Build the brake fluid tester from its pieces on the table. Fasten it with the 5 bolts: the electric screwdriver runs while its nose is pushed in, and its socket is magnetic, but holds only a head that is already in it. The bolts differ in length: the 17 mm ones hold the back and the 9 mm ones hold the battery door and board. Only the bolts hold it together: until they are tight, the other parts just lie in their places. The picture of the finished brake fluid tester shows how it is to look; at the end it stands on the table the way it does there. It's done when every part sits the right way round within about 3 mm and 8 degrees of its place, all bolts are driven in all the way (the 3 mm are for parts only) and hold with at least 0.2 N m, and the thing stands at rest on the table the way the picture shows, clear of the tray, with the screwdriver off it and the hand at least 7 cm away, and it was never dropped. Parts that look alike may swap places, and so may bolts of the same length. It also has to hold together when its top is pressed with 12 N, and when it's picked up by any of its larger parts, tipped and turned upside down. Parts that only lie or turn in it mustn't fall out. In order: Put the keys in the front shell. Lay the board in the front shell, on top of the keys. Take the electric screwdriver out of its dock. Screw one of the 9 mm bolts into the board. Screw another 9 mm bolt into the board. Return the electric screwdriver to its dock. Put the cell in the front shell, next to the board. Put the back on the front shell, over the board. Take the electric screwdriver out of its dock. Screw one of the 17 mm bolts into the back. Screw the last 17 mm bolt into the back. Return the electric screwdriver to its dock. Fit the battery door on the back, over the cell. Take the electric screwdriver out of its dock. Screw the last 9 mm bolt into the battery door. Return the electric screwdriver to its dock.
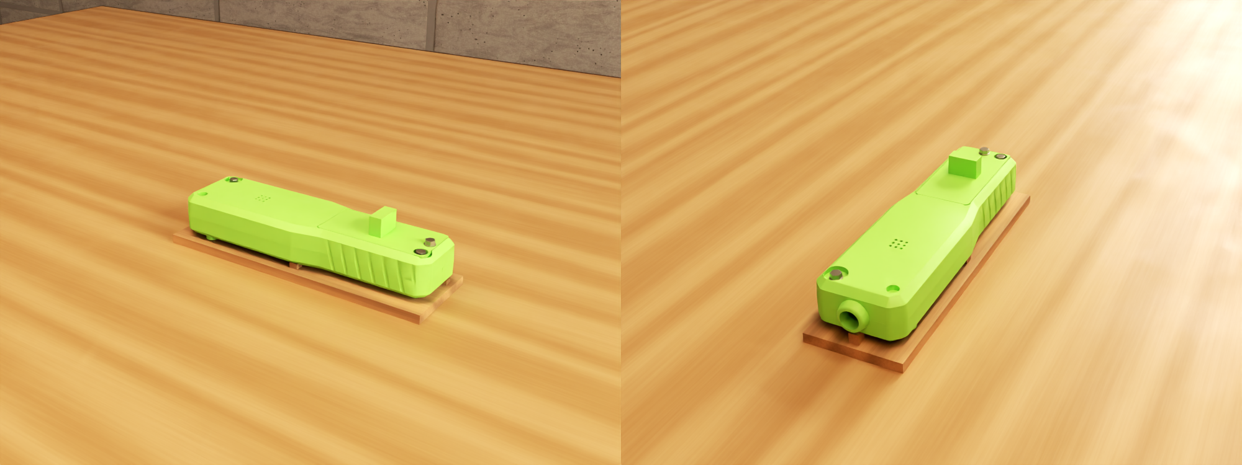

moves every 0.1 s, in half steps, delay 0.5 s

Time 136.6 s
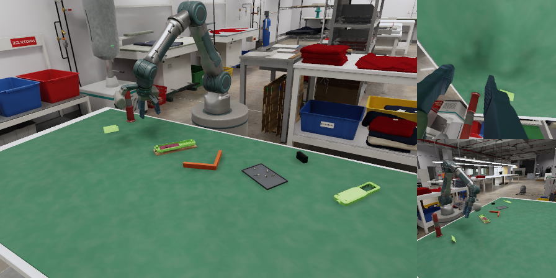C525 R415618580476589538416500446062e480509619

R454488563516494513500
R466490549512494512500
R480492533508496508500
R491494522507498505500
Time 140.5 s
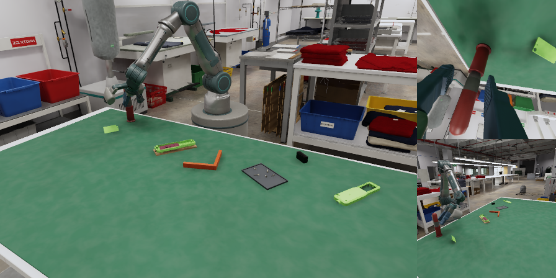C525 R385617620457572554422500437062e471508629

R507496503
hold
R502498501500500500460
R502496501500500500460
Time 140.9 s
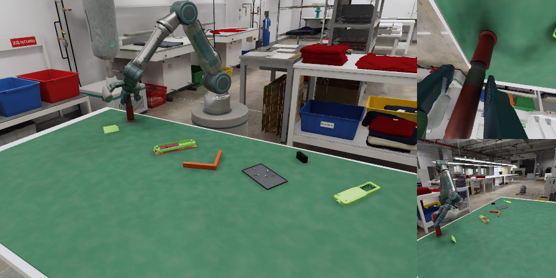C525 R381617627456572554422500437062e470508631

R504496502500500500461
hold
hold
R503490499
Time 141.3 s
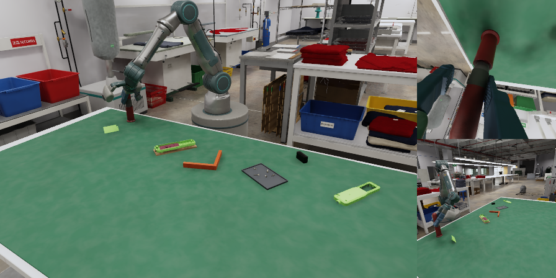C525 R382617628456572554422500437062e470507632

R503478499
R503464497
R503456497
R503448499
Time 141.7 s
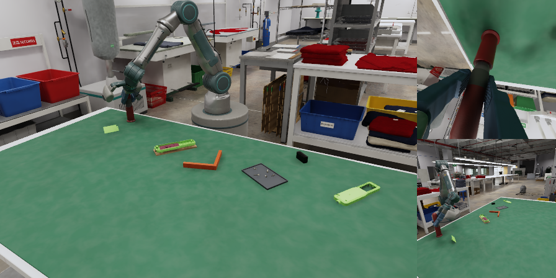C525 R382617628456572554422500437031e471507632

R504438500
R504430502
R502424505
R500430506501500503500
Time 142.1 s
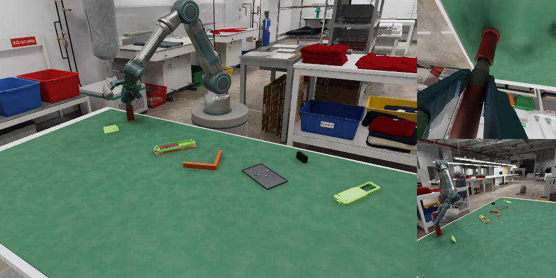C525 R382613628456572554422500437031e473506633

R500442504
R504458502
R503470499
R502482501
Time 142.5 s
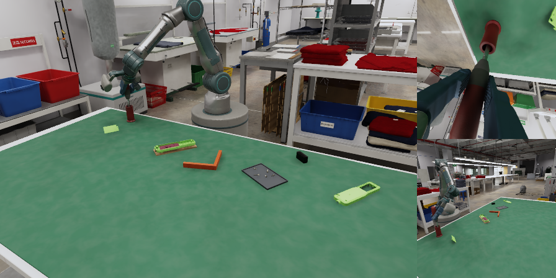C525 R383601628456572554422500437031e479503637

hold
hold
R504496500
hold
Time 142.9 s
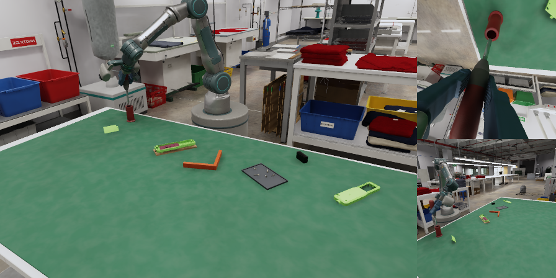C525 R382590628456571554423500437031e483502639

hold
hold
hold
hold
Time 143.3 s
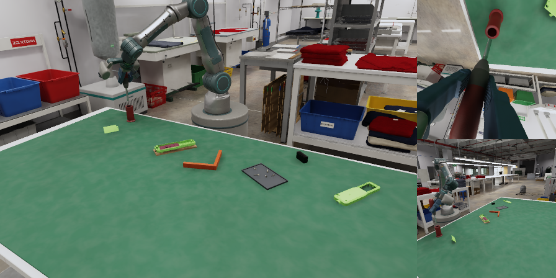C525 R382589628455571554423500437031e483501640

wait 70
R509496493501498498500
R519498480499492497500
R538500462495484496500
R557502446492478492500
R568504436491474490500
R572506428489472489500
R573506424490470487500
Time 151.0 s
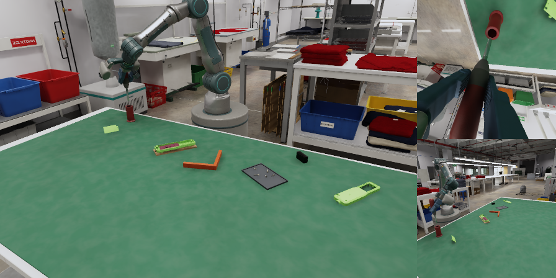C525 R384589626455572553424500435031e484501640

R574500423490470487500
R575496421492470488500
R572496417493470486500
R570498417493470486500
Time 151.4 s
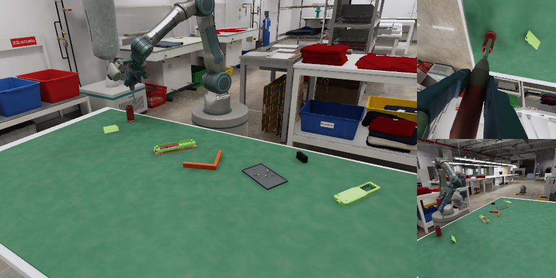C525 R396591614451577541436500423031e493499642

R569500418494470484500
R572500422494470484500
R575498419494470484500
R574500416495470485500
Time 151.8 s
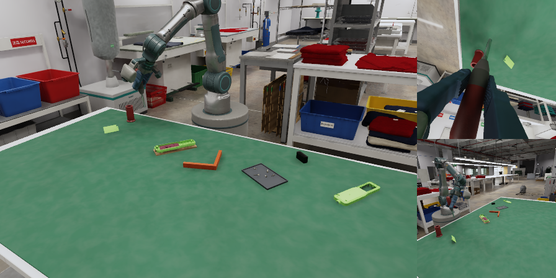C525 R410591598450582526454500411031e499498645

R571504415495470485500
R571506415498468484500
R576502413498468484500
R579502410498470484500
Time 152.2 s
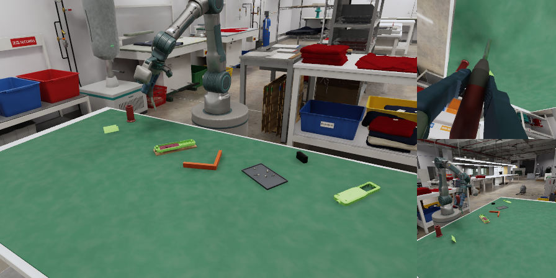C525 R424592581454588513474501404031e502497646

R578506407498470484500
R571522413499472487500
R562538424500476489500
R545550445499482491500
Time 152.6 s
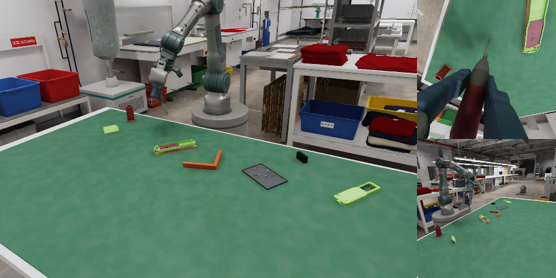C525 R439593564461592503495501400031e502498642

R528554469499488493500
R514546488500494496500
R503534499
R499518502
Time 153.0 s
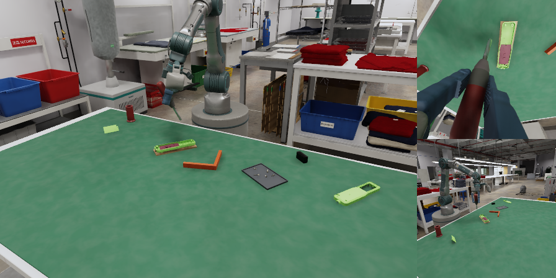C525 R453598546469595497514501401031e501500632

R499506502
hold
hold
hold
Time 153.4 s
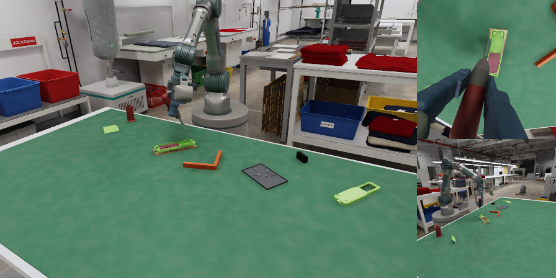C525 R457608542472596495520501402031e500502626

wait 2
B500503500
B500510500
B500520500
B500530501
B500540501
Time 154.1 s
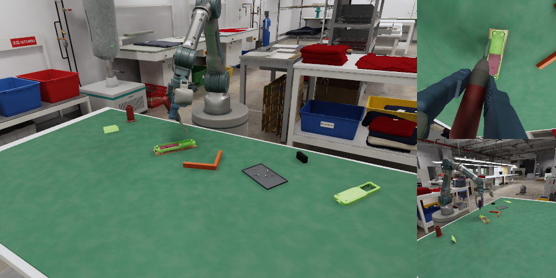C525 R457609542473596495520501402031e499502625

B500549501
B500557501
B500563501
B500568501
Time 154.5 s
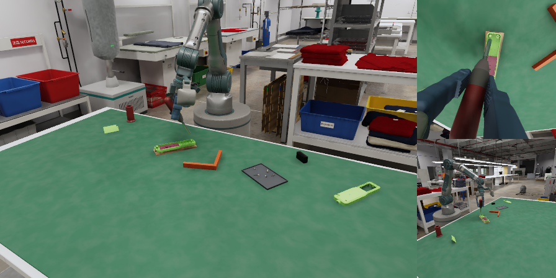C525 R463609538473596495520500402031e506502622

B500572501
B500574502
B500574502
B500572501
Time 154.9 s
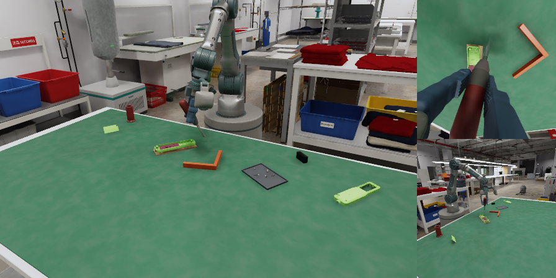C525 R482609527473596495520501402031e525502610

B500569501
B500564501
B500559501
B500552501
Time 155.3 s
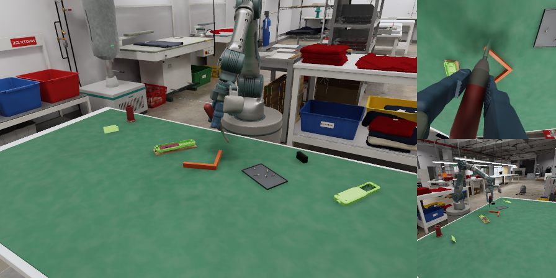C525 R508609511473596495520501402031e550502595

B500543501
B500533501
B500524501
B500513500
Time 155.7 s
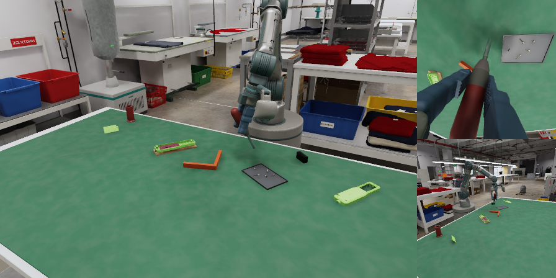C525 R532609498472596495521501402031e573502582

hold
hold
hold
hold
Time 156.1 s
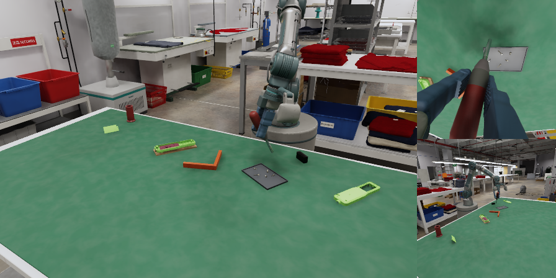C525 R544609490472596495521501402031e586502574

hold
hold
hold
hold
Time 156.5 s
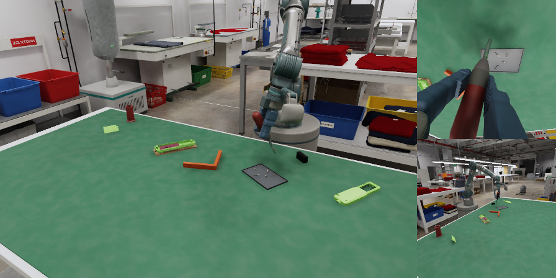C525 R545609490473596495521501402031e586502574

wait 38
R501494498499498502500
R504492491498496506500
R508490482497492512500
R512486472497486518500
R514484462494480524500
R515482459491478527500
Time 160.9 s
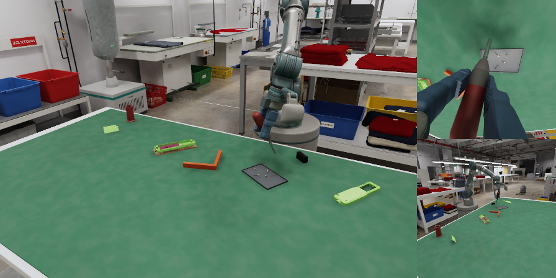C525 R545609490473596495521501402031e586502574

R516484457488476528500
R518484458486476527500
R519490460486476527500
R517498466486478527500
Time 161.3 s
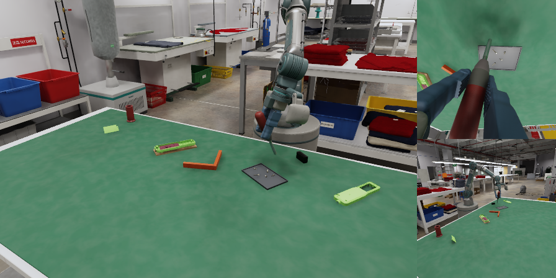C525 R547607485464593491528501404031e589502573

R512512472488480523500
R509524478489484515500
R508530486492490510500
R506526496496494505500
